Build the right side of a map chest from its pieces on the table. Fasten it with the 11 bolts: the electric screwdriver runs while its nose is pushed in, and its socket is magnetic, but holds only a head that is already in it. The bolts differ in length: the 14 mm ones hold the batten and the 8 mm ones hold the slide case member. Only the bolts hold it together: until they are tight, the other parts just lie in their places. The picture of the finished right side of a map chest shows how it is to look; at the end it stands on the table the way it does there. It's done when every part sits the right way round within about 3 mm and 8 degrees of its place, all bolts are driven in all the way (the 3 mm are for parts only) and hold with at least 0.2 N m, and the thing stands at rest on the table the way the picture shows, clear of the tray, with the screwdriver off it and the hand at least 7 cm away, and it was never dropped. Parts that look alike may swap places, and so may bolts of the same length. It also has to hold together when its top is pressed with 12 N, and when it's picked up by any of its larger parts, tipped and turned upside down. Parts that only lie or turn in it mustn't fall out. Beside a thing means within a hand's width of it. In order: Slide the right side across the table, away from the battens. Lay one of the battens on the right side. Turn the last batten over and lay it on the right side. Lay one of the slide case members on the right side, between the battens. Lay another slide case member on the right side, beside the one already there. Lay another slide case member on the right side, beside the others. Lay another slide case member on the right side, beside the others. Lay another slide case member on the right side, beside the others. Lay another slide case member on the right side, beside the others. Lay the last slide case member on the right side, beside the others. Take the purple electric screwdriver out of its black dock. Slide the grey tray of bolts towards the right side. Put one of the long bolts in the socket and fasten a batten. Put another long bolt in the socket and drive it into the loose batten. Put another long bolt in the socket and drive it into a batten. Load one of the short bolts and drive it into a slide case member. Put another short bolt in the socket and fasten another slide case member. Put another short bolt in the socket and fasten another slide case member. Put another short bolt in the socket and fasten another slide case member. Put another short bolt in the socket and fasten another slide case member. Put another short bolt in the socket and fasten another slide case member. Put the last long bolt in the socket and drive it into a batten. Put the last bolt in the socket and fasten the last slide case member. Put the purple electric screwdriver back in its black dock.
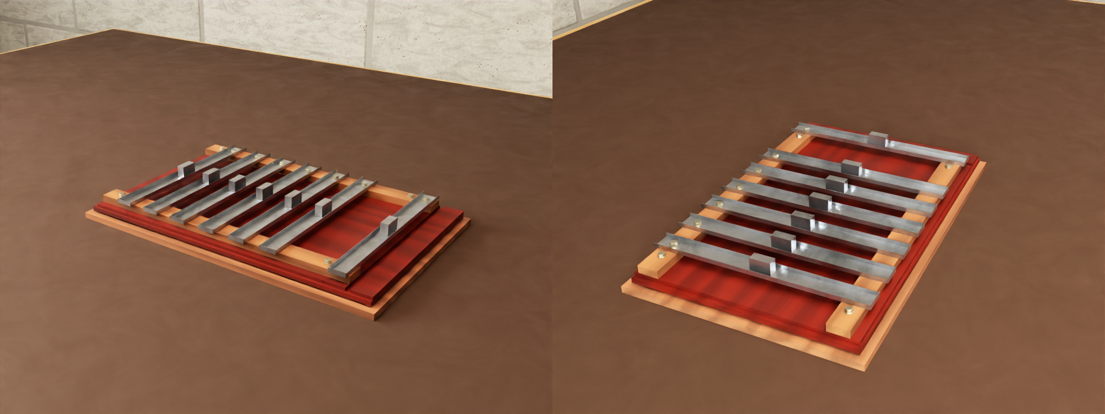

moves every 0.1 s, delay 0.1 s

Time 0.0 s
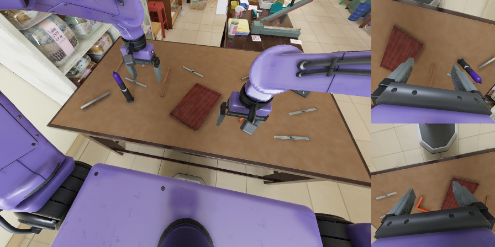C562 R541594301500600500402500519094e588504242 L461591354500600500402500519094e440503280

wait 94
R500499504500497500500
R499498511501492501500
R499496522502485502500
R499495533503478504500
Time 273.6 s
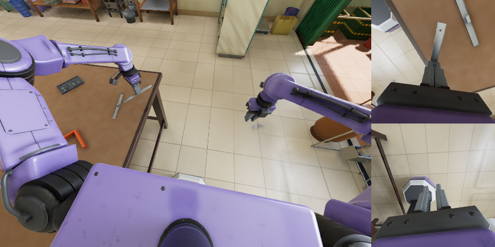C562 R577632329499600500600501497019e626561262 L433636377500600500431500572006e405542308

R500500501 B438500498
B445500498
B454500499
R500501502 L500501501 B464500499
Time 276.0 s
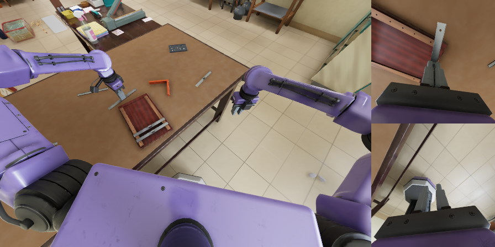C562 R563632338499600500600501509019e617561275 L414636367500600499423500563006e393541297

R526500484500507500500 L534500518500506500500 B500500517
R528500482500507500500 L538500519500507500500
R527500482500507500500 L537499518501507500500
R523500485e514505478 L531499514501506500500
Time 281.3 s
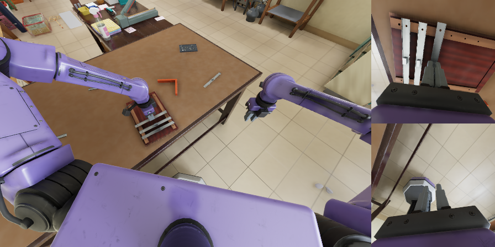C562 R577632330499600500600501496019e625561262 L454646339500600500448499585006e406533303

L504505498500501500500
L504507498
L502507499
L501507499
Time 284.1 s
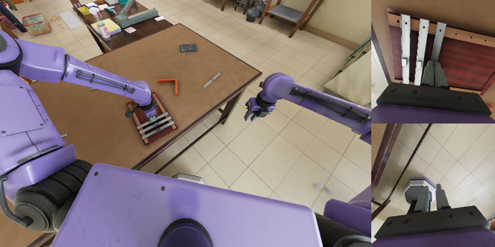C562 R577632330499600500600501496019e625561262 L455649339500600500448499585006e408534306

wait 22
L500501500500500500515
L500501500500500500512
hold
hold
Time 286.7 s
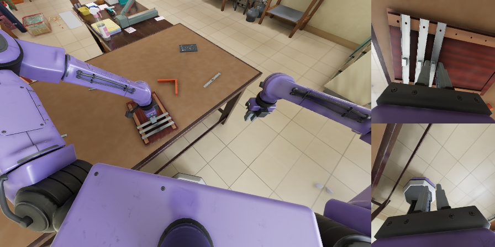C562 R577632330499600500600501496019e625561262 L456650339499600500448499585018e408534306

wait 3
L500498500
L500495500
L496491500500501500500
L490487500500502501500
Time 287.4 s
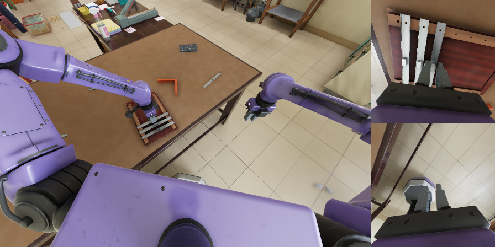C562 R577632330499600500600501496019e625561262 L456649339499600500448499585018e408533305

L477486501501504503500
L464487502502506505519e478496480
L451492502503508506500
L442497502503510508500
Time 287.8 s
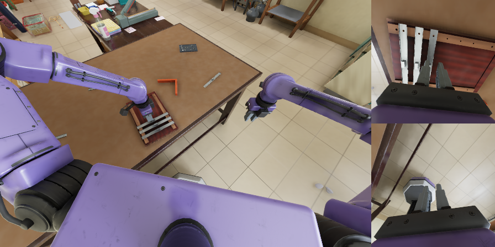C562 R577632330499600500600501496019e625561262 L450645339497600502451497587033e404531301

L434499503503511509500e471502473
L430497503503512510500
L428497502503512510500e471503468
L427497502503512511500
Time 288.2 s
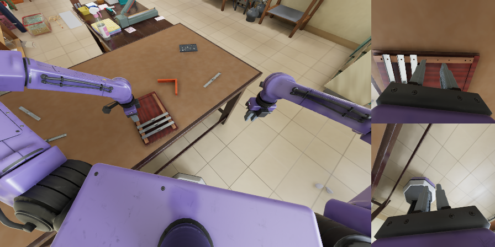C562 R577632330499600500600501496019e625561262 L430644340489599506462491592037e394532292

L427499503502512511500
L427500505502512511500e497490483
L427499506502512511500e510482492
L426498507502512512500e520476501
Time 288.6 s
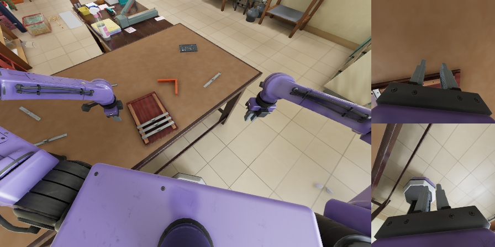C562 R577632330499600500600501496019e625561262 L407643341480597511476485596037e387532283

L426498506501511512500e524478507
L425498505501511512500e525483513
L425499504501511512500e524488517
L425498503501511512500e520494517
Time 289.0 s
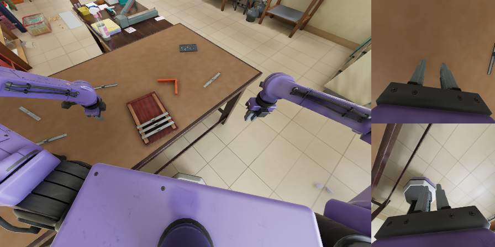C562 R577632330499600500600501496019e625561262 L383643343470594515491481598037e393525284

L427497502501511512500
L428496502500511512500e504505512
L429496501500511512500
L428496501499511512500
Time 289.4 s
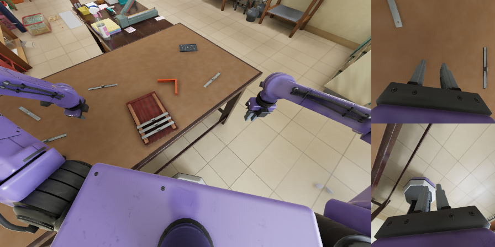C562 R577632330499600500600501496019e625561262 L360642344461590520505480598037e397524288

L427497502499511512500
L426498504499511512500
L426499504499510512500
L426500503499510513500e476531497
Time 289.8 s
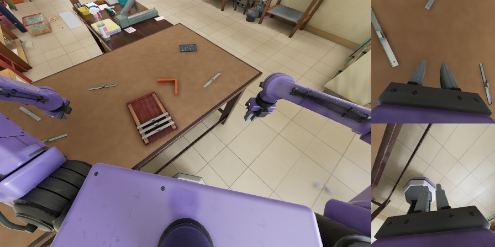C562 R577632330499600500600501496019e625561262 L336642344452584524520483597037e393530289

L427499503499509513500
L428498503498509513500
L429497503498509513500
L430498504498509513500
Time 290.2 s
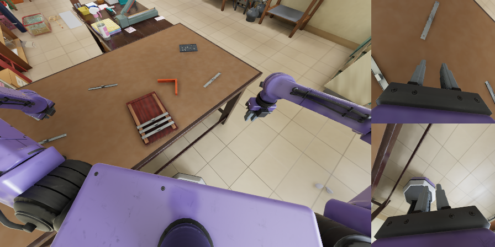C562 R577632330499600500600501496019e625561262 L313642345444578529532489594037e385540287

L434499504498508512500
L439500504498507511500e474556478
L450499502499506509500
L461498499499504507500
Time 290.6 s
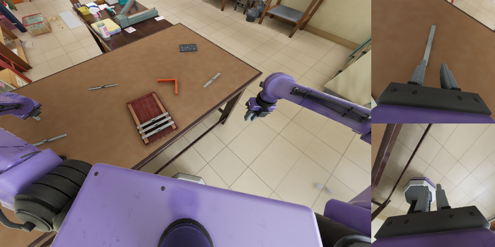C562 R577632330499600500600501496019e625561262 L292642347438571532543497590037e376555282

L474497496500502505500
hold
L494498498
hold
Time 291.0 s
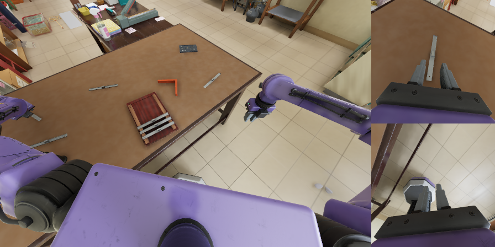C562 R577633330499600500600501496019e625562263 L282642347435568534546501589037e373567278

hold
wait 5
L500500500
hold
hold
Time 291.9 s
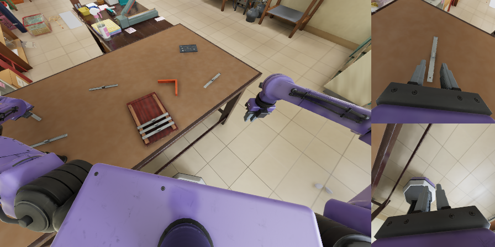C562 R577633330499600500600501496019e625562263 L282642347434567534546500589037e373568278

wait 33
L500500500
L500503500
L501508500
L501516500
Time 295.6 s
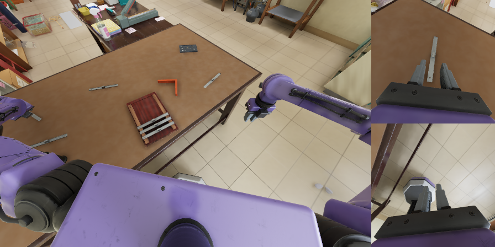C562 R577633330499600500600501496019e625562263 L282642347434567534546500589037e373568278

L500522500
L500525500
L500525500
L501521500
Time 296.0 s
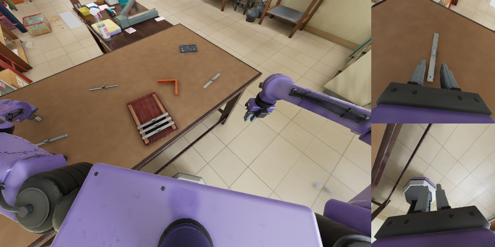C562 R577633330499600500600501496019e625562262 L282648347434567534546500589037e375571282

L501516499
L501511499
L501507499
hold
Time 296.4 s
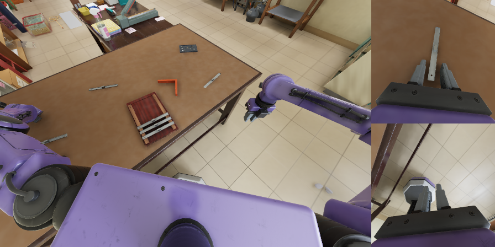C562 R577633330499600500600501496019e625562262 L282654347434567534546500589037e376576285

hold
hold
L500500499500500500462
hold
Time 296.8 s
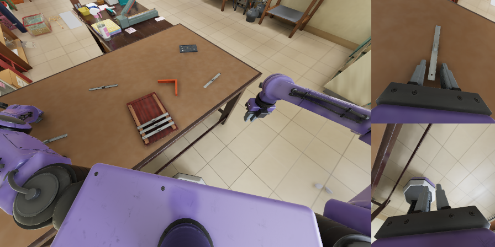C562 R577633330499600500600501496019e625562263 L282655347434567534546500589037e376577285

hold
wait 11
L501499501
L505496504499501500500
L509491509499502500500
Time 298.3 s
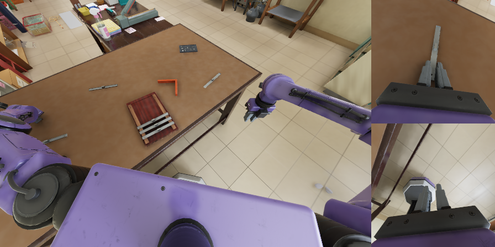C562 R577633330499600500600501496019e625562262 L282655347434567534546500589015e376576285

L515483516500503500500
L521476523500505499500
L528468531500506499500
L534463536499507499500e500467496
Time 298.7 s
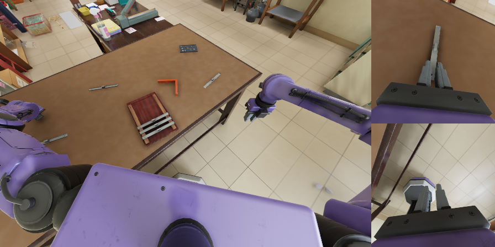C562 R577633330500600500600500496019e625562262 L286651351435567536549501587015e376571285

L537458537499508499500
L537456536500508500500
L537455536500509500500
L536455537500508500500
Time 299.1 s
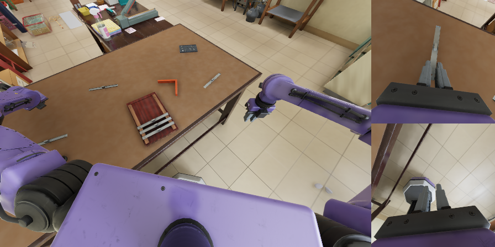C562 R577633330499600500600501496019e625562262 L297639362439568541556501583015e376560284

L536454538500508499500
L536454538500508499500
L537454539500509500500
L537454539500509500500e508485504
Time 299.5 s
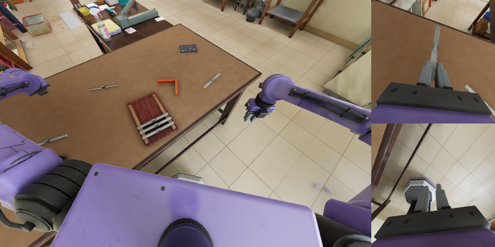C562 R577633330499600500600501496019e625562263 L309624375443568546563500577015e379551285

L538454540501509500500
L537455539501508500500
L537454540501508500500
L536456539501508501500
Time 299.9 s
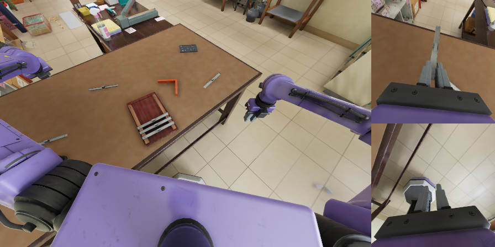C562 R577633330500600500600501497019e625562263 L320609387448568551570500571015e382546287

L533461536501508501500
L528468530501507501500
L521476522501505500500
L514483515501503500500
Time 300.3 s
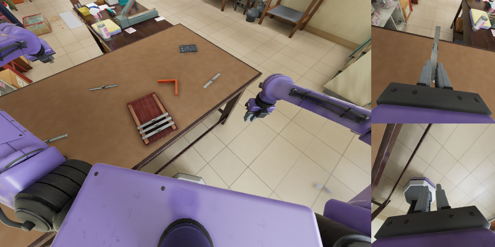C562 R577633330499600500600501496019e625562262 L331596399452567556576501565015e386543292

L507490508500502500500
L503495504
hold
hold
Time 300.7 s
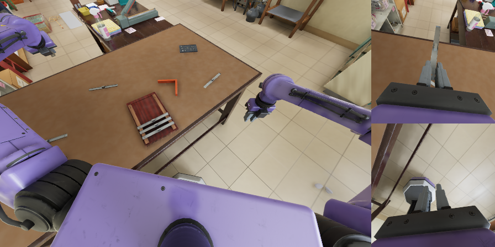C562 R577633330499600500600501496019e625562262 L335592403454567558578501562015e388542294

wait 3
L501503500
L501512500e496506499
L503524499
L503538498e491516498
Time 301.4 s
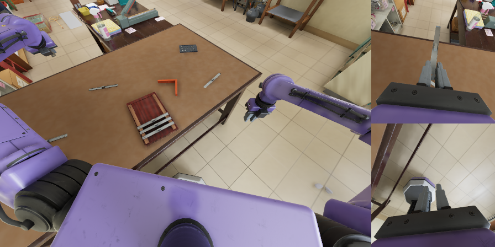C562 R577633330499600500600501496019e625562263 L335593403454567558578500562015e388543294

L502549495e489521497
L501559491500499500500e485528495
L497565485501498500500e483533492
L491570477501496500500e480539486
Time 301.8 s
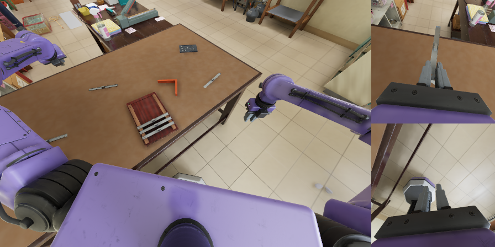C562 R577633330499600500600501497019e625562262 L336607402453567557578501563015e385549293

L483570469501494500500e477544480
L473564461500492500500e477545474
L463553454500490500500e478541470
L455542448500489500500e481536467
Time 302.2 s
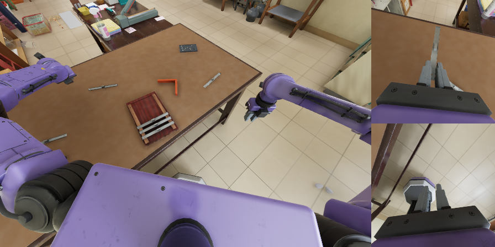C562 R577633330499600500600501496019e625562262 L332629393450567555574500567015e378562288

Re500499500 L449530444500488500500
L444519440500487500500e486520464
L439508436500486501500e488513464
L436498434500485501500e489509463
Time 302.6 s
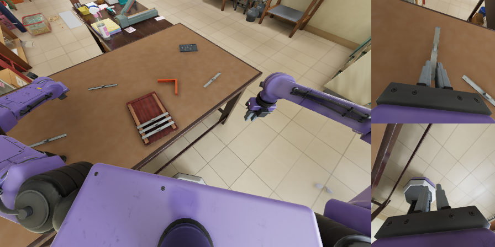C562 R577632330499600500600501496019e625561262 L316640376444567548565500576015e373570278

Re500499500 L437488435500486501500e491501467
L443481440500488500500e493496471
L452477449500490500500
L463477462500492500500e496494482
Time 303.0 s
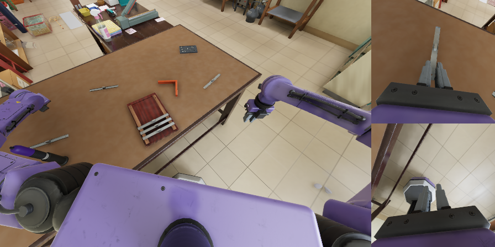C562 R577635330500600500600500497019e626564263 L297642356437567539553500585015e370575266

L475483475
L487491487500497501500
hold
hold
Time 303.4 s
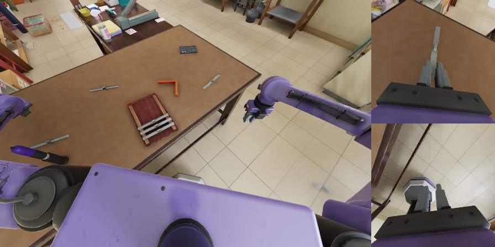C562 R577635330499600500600501497019e626564263 L287636345435567534547500588015e369574262

hold
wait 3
L500500500
L500503499
L500508499
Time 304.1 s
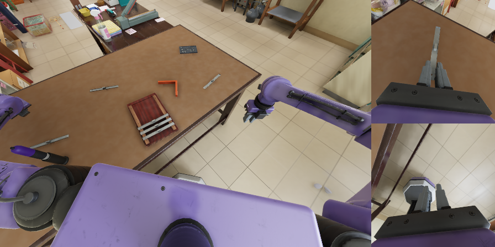C562 R577635330499600500600501496019e626564263 L286636345434567534546500589015e369574261

L500515499
L501521500
L501526501
L501529503
